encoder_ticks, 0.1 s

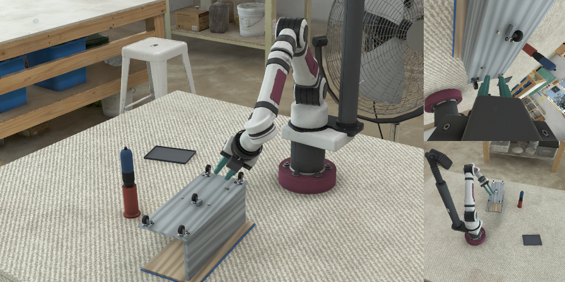R joints -16 39 91 -63 99 -21, 366 -32 173, -26 -64 -73, 42 -75 51, 20. Camera 1475 824 887, -71 -57 -41, -61 79 -3
1867,2489,3080,1328,3172,1814,20

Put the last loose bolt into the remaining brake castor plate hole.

1838,2527,3059,1269,3223,1638,20
